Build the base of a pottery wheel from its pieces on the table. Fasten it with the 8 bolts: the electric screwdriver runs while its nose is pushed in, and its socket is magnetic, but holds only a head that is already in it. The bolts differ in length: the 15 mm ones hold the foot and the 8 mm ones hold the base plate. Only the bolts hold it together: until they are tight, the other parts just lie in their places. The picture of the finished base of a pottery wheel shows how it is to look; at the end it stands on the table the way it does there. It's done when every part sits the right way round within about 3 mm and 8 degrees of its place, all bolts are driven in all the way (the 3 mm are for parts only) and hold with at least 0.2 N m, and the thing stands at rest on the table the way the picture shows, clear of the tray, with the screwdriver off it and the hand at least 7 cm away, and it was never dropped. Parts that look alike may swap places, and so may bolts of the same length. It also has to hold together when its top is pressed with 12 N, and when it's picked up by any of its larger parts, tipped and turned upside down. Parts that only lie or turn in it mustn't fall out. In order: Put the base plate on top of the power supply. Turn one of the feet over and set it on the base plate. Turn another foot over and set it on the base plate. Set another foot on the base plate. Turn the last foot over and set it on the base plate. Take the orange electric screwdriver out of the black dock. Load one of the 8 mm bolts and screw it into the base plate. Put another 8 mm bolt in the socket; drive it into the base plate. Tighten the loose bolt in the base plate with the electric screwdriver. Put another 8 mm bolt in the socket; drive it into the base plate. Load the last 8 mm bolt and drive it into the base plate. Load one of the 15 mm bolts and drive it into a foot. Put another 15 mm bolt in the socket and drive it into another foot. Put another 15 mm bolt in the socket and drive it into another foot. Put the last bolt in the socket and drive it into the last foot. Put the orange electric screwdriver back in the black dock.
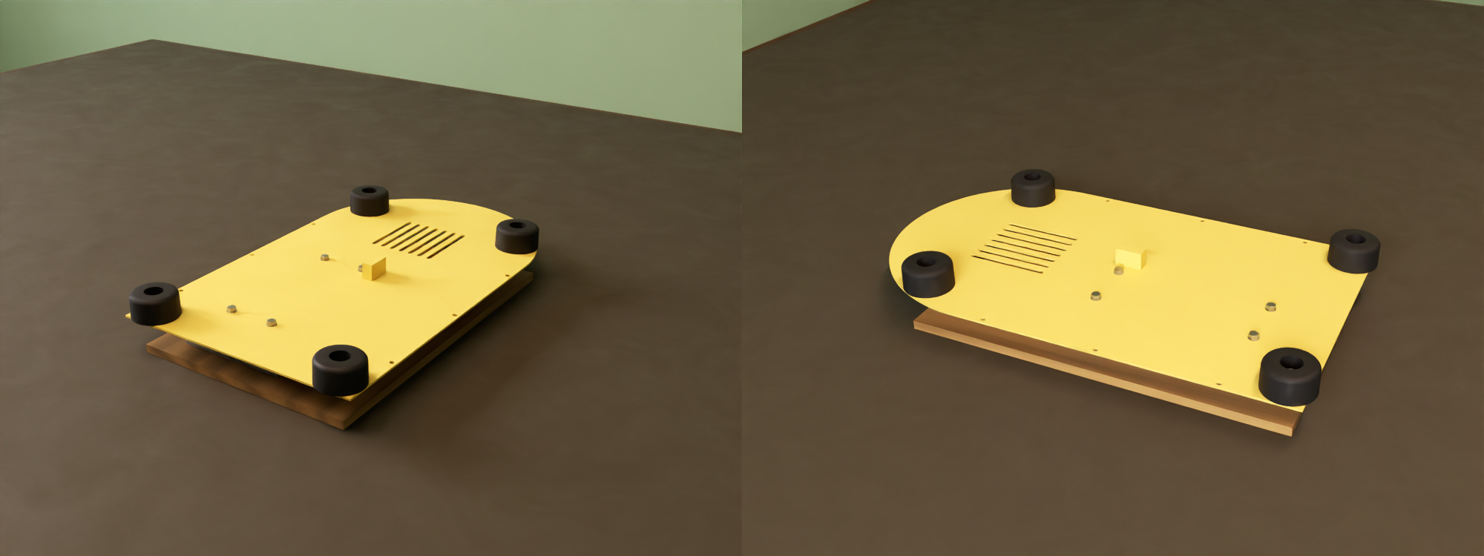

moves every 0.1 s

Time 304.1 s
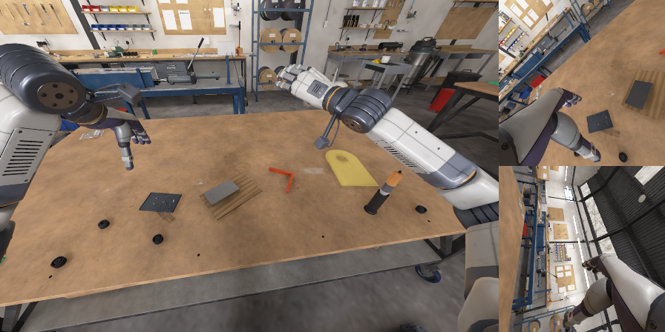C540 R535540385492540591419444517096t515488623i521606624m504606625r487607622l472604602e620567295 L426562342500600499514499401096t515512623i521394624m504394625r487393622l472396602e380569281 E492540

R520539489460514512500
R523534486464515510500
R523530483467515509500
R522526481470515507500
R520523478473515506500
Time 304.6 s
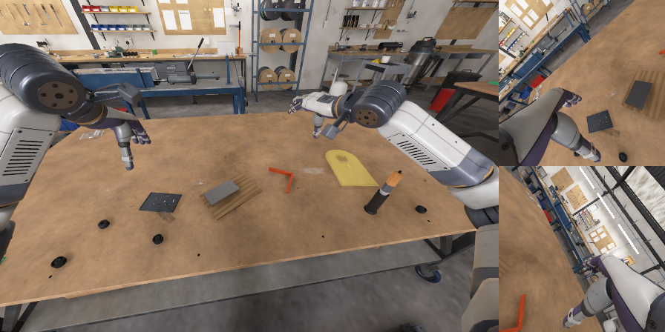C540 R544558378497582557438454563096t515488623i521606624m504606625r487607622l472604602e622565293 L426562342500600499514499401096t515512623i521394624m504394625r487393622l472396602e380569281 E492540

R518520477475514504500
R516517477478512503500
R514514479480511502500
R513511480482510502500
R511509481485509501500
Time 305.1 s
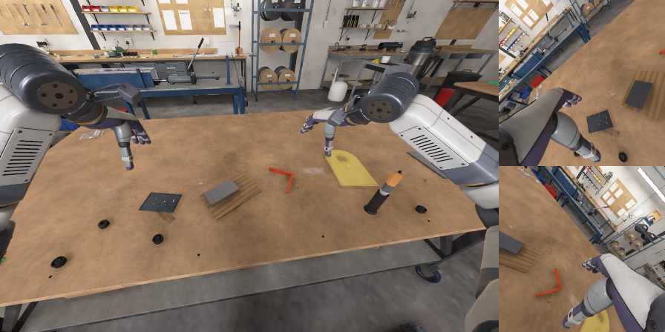C540 R553568364500598518459483589096t515488623i521606624m504606625r487607622l472604602e624563291 L426562342500600499514499401096t515512623i521394624m504394625r487393622l472396602e380569281 E492540

R509507483487508501500
R507506486490506500500e500501501
R506504490492505500500
R505502493495503500500
R503500496497502500500
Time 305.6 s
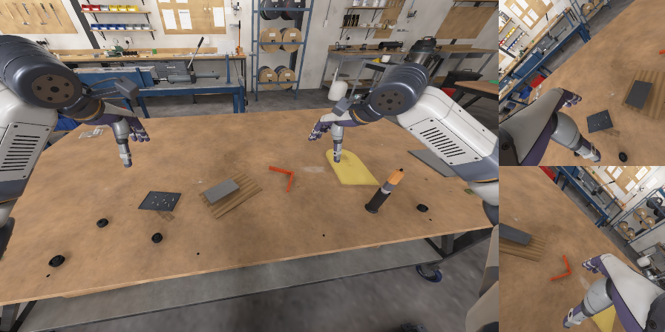C540 R557569357500600502468498595096t515488623i521606624m504606625r487607622l472604602e625560291 L426560342500600499514499401096t515512623i521394624m504394625r487393622l472396602e380568281 E492540

hold
hold
hold
hold
hold
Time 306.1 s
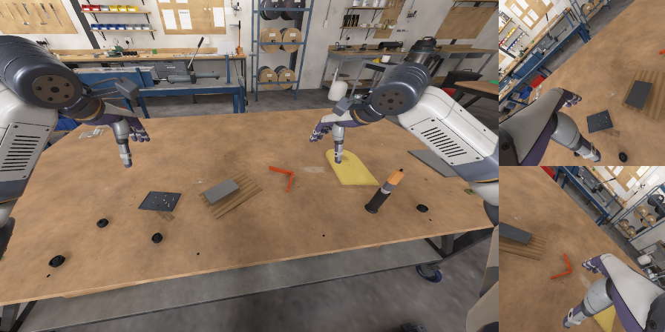C540 R557569357500600501469499595096t515488623i521606624m504606625r487607622l472604602e625560291 L426560342500600499514499401096t515512623i521394624m504394625r487393622l472396602e380568282 E492540

hold
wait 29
B500500507
B500500522
B500500538
B500500552
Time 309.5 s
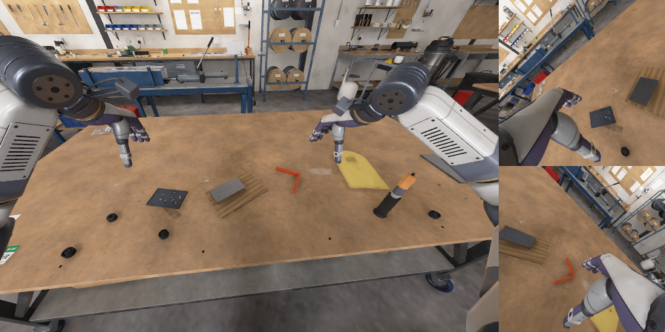C540 R557569357500600501469499595096t515488623i521606624m504606625r487607622l472604602e624560291 L426560342500600499514499401096t515512623i521394624m504394625r487393622l472396602e380568281 E492540

B500500562
B500500565
B500500564
B500500556
R500500500500500500500 B500500544
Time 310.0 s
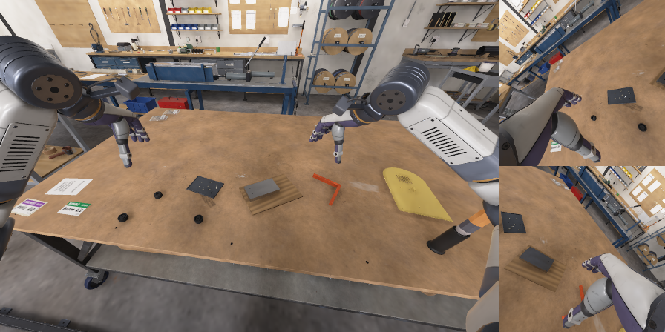C540 R557569357500600501469499595096t515488623i521606624m504606625r487607622l472604602e625560291 L426560342501600499514499401096t515512623i521394624m504394625r487393622l472396602e381568281 E492540

B500500528
B500500512
B499497501
B497491499
B494484499
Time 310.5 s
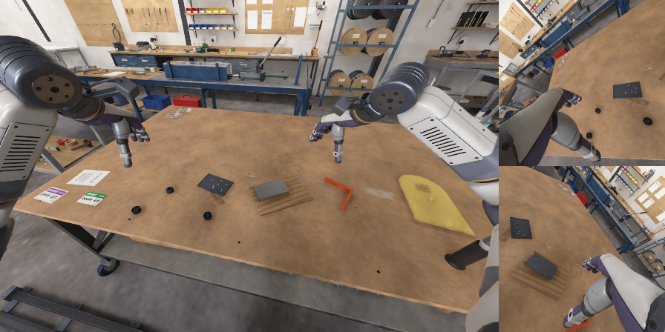C540 R557569357500600501469499595096t515488623i521606624m504606625r487607622l472604602e626560291 L426560342501600499514499401096t515512623i521394624m504394625r487393622l472396602e382568281 E492540

B492478500
B490472500
B487466500
B485460500
B484456500
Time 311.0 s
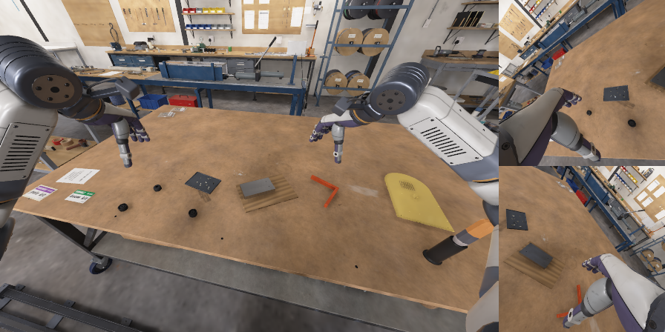C540 R558569357500600501469499595096t515488623i521606624m504606625r487607622l472604602e625560291 L426560342501600499514499401096t515512623i521394624m504394625r487393622l472396602e381568281 E492540

B483451500
B481448500
B479444500
B479440500
B477437500
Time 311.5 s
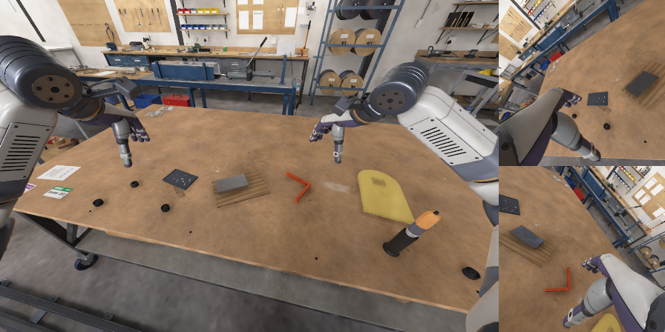C540 R558569357500600501469499595096t515488623i521606624m504606625r487607622l472604602e625560291 L426560342501600499514499401096t515512623i521394624m504394625r487393622l472396602e381568282 E492540

B476436499
B476434499
B476433500
B476433500
B476433500
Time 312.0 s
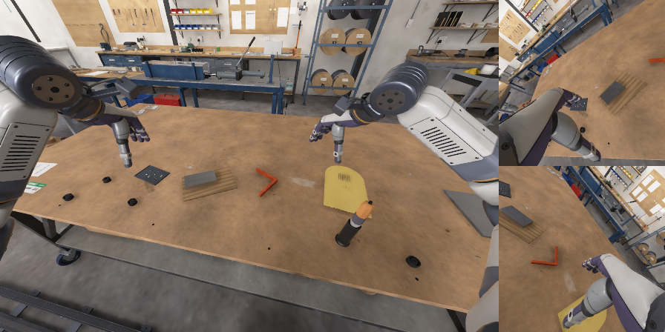C540 R557569357500600501469499595096t515488623i521606624m504606625r487607622l472604602e625560291 L426560342500600499514499401096t515512623i521394624m504394625r487393622l472396602e381568281 E492540

B476434500
B476435499
B478438499
B479440500
B480444500
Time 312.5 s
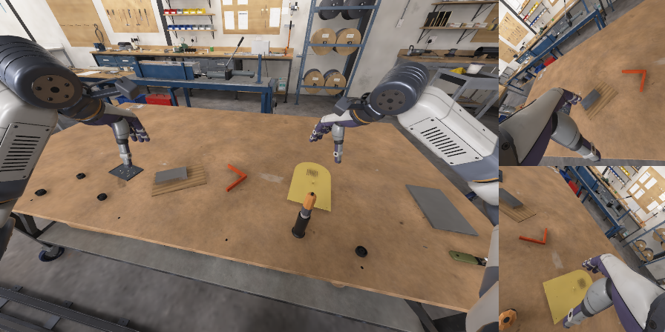C540 R557569357500600501469499595096t515488623i521606624m504606625r487607622l472604602e624560291 L426560342500600499514499401096t515512623i521394624m504394625r487393622l472396602e380568282 E492540

B481448500
B483452500
B484456500
B486462499
B489467499
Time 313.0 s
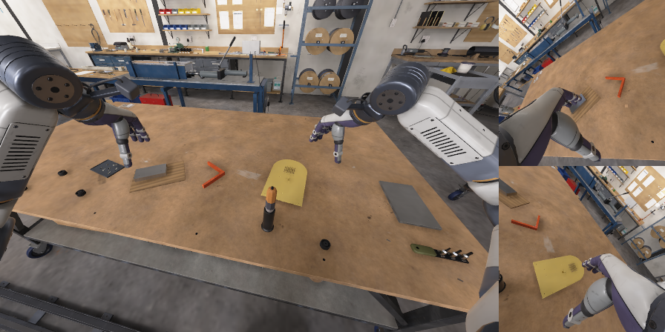C540 R557569357500600501469499595096t515488623i521606624m504606625r487607622l472604602e624560291 L426560342500600499514499401096t515512623i521394624m504394625r487393622l472396602e380568282 E492540

B490473500
B492480500
B495485500
B497492500
hold
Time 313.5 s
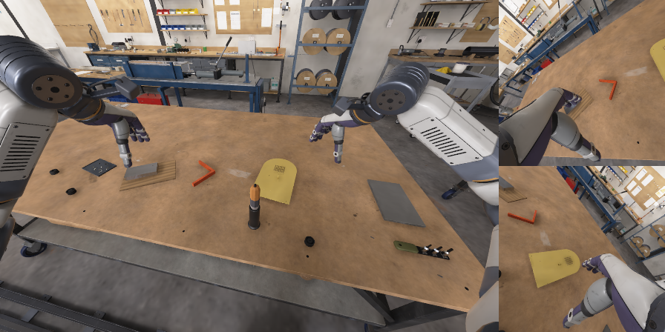C540 R557569357500600501469499595096t515488623i521606624m504606625r487607622l472604602e624560291 L426560342500600499514499401096t515512623i521394624m504394625r487393622l472396602e380568282 E492540

hold
hold
hold
hold
hold
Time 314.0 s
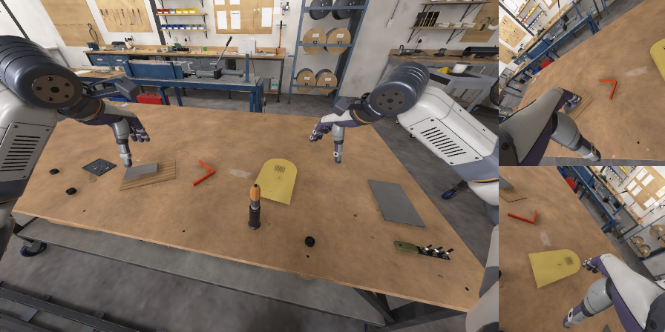C540 R557569357500600501469499595096t515488623i521606624m504606625r487607622l472604602e625560291 L426560342500600499514499401096t515512623i521394624m504394625r487393622l472396602e380568281 E492540

hold
hold
hold
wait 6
Rm500499500
Ri498500500m500485500r500492501l500498501
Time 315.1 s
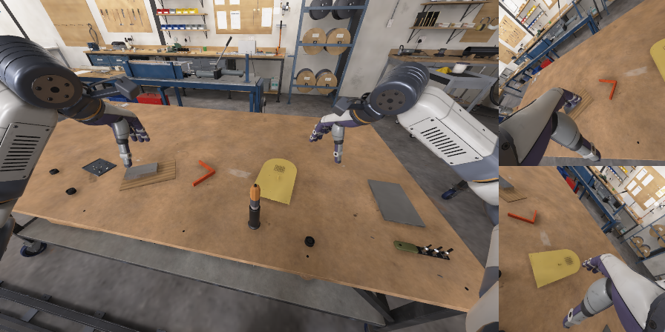C540 R557569357500600501469499595096t515488623i521606624m504606625r487607622l472604602e625560291 L426560342500600499514499401096t515512623i521394624m504394625r487393622l472396602e380568281 E492540

Ri496500500m500453485r500462496l502480507
Ri495500500m501445465r502437471l505448498
Rm502458453r502446450l507438471
Ri498500500m502482464r502473451l505458452
Rr501495472
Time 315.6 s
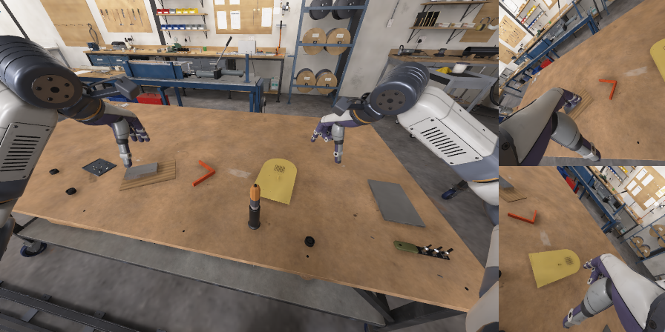C540 R557569357500600501469499595072t515488623i516604624m506545577r489540572l479538570e625560291 L426560342500600499514499401096t515512623i521394624m504394625r487393622l472396602e380568281 E492540

Rm501498494l501500484
Rl501500498
Rt500509501i500491501r500500499l500500497
Rt500512501i500489501
Rt500513501i500487501
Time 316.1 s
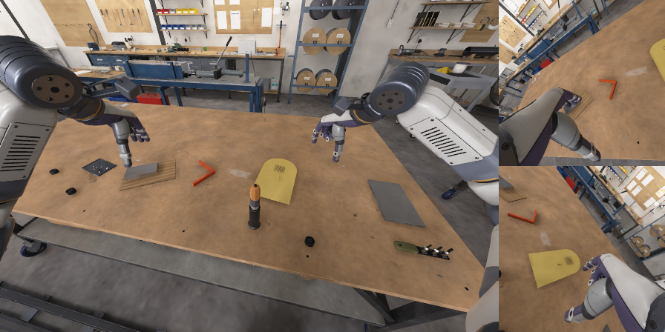C540 R557569357500600501469499595057t515497624i516595625m507543574r490540567l478539560e625560291 L426560342500600499514499401096t515512623i521394624m504394625r487393622l472396602e380568281 E492540

Rt500511497i499487491
Rt500511490i500486485
Rt501513483i501488483
Ri501492490
Rt500505492i501497497
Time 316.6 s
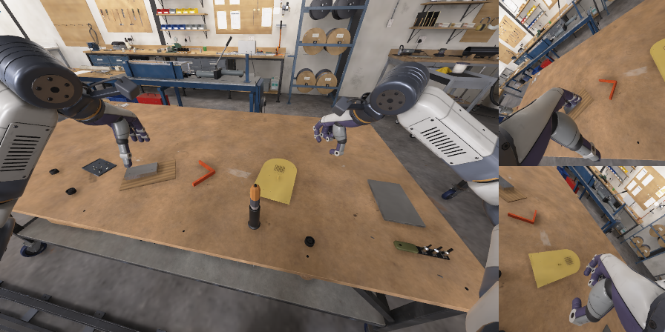C540 R557569357500600501469499595030t517515608i516576608m507543574r490540566l478539559e625560291 L426560342500600499514499401096t515512623i521394624m504394625r487393622l472396602e380568281 E492540

Rt499504497i500498500
Rt499501500i500499500
Rt500505499i501494498m500500498r500501498l501501499
Rt501511497i502488496m500500497r500500497l501501497
Rt501502499i500501500m500500501r501500500l501500500
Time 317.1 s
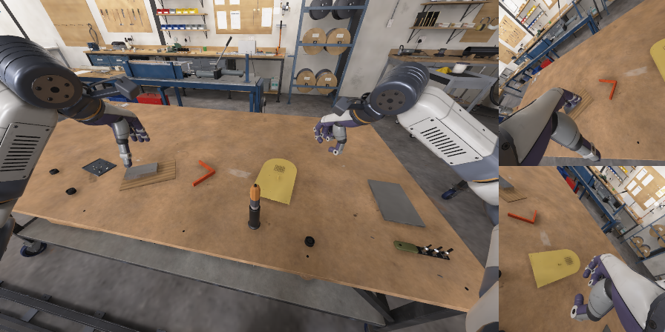C540 R557569357500600501469499595020t516521606i517570606m507543573r490540565l479539558e625560291 L426560342500600499514499401096t515512623i521394624m504394625r487393622l472396602e380568281 E492540

Rm500500502r500500501
Ri499507502l500500502
hold
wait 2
R499501501
R498505504500498501500
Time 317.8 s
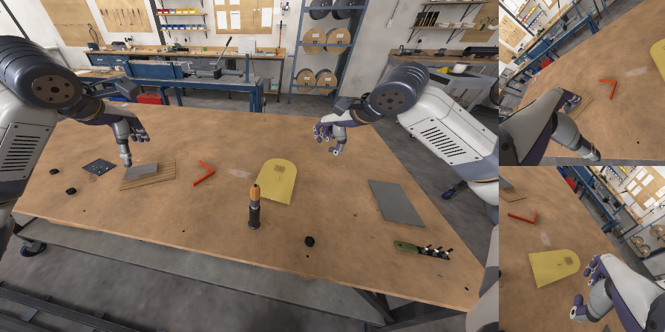C540 R557569357500600501469499595024t517520606i517574607m507543574r490540566l479539559e625560291 L426560342500600499514499401096t515512623i521394624m504394625r487393622l472396602e380568282 E492540

R495511509500495502500
R492519515499491502500
R489526521499488503500
R486532526499486505500
R484536530499484506500i500499500
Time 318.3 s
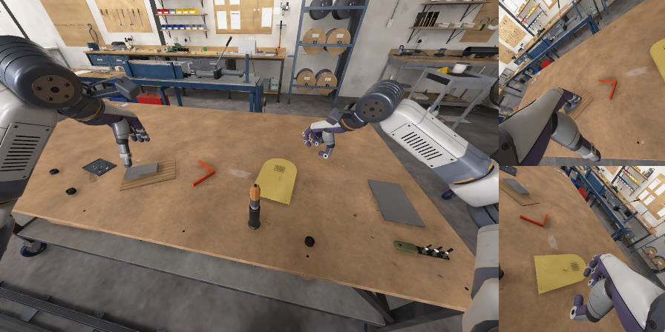C540 R553579365495600499454499589024t517520606i517574607m507543574r490540566l479539559e622565293 L426560342500600499514499401096t515512623i521394624m504394625r487393622l472396602e380568282 E492540

R483538531499483506500t500503499i500497499m500500498r500500499l500500499
R483537531500483505500t500505499i501494499m500500497r500500497l500500497
R482538531500483505500t500507499i501493498m500500497l501500497
R482538531500483506500t500499501i500502501m500500499r500500499l501500500
R483539531499483506500m500500503r500500502l500500502
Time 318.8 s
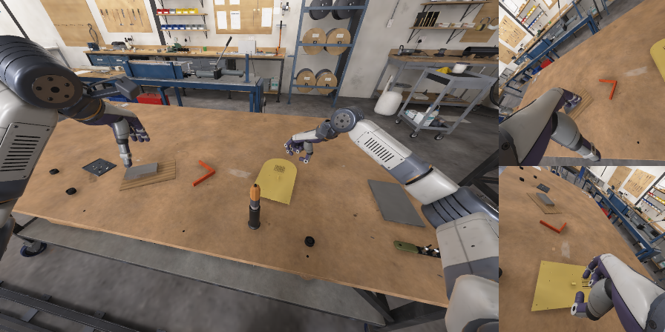C540 R544598380487599494430495571016t517525606i517568606m507543572r490540563l479539557e611575302 L426560342500600499514499401096t515512623i521394624m504394625r487393622l472396602e380568282 E492540

R484538531500483505500i499504502
R484538529500484505500r500500502l500500502
R484539527500485505500t500501500i500499500
R487538523500488504500t500505499i501495498m500500498r500500499l501500499
R491537517500491502500t501510497i502491496m500500497r500500497l501500497
